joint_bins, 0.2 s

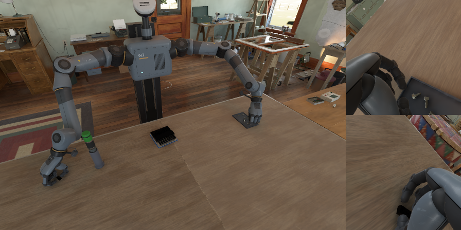R joints 64 84 -110 82 51 -40 110, 544 -626 -1, 0 0 -100, 44 -90 0, 10, tips 17 28 107, 26 65 109, 6 44 75, -13 40 67. L joints 47 82 -67 77 121 -35 -42, 595 481 24, 0 -1 -100, -87 49 0, 5, tips 17 -31 108, 25 -61 109, 6 -44 75, -13 -40 67. Torso joints 602. Base. Camera 1181 -288 722, -74 30 -60, 38 92 -2

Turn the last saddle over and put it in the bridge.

129 129 128 129 128 127 127 28 128 130 128 128 127 128 128 128 128 128 128 128 128 128 128 128 128 128 128 12 128 128 128 128 128 128 128 128 128 128 128 128 128 128 128 128
